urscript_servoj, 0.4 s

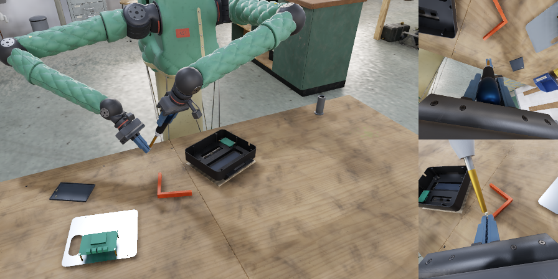R joints 49 86 -74 129 -118 28 12, 610 -379 137, 55 46 -70, 64 -77 0, 2. L joints 99 3 -103 81 -48 66 86, 687 -312 292, -41 -34 -85, 38 -91 18, 34. Torso joints 699. Camera 1693 -548 913, -76 31 -57, 39 92 -2
servoj([0.8632, 1.5056, -1.2978, 2.2546, -2.0521, 0.4802, 0.2035]) # right
rq_move(251) # right
servoj([1.7311, 0.0499, -1.8059, 1.4128, -0.8315, 1.1600, 1.5050]) # left
rq_move(176) # left
set_torso([0.699])

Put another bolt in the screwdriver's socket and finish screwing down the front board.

servoj([0.8674, 1.5151, -1.2952, 2.2621, -2.0345, 0.4945, 0.1928]) # right
rq_move(255) # right
servoj([1.7308, 0.0505, -1.8048, 1.4128, -0.8304, 1.1605, 1.5046]) # left
rq_move(255) # left
